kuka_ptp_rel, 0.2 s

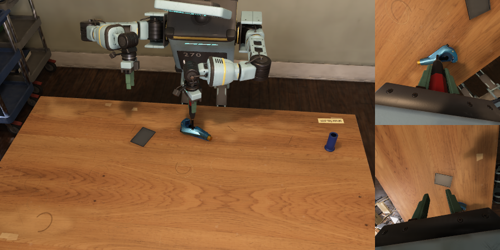R joints 145 66 -93 124 -88 90 -31, 465 -301 1032, 34 0 -94, -94 2 -34, 40. L joints 124 11 -86 90 93 -94 19, 494 -9 936, 1 0 -100, -86 -51 -1, 28. Torso joints 363. Base. Camera 1875 181 2157, -72 -11 -69, -12 99 -3

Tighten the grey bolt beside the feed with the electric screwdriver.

L: PTP_REL {A1 -0.10, A2 -0.03, A3 -0.05, A4 -0.08, A5 -0.09, A6 0.07, A7 -0.06}
L: GRIP(0.3)
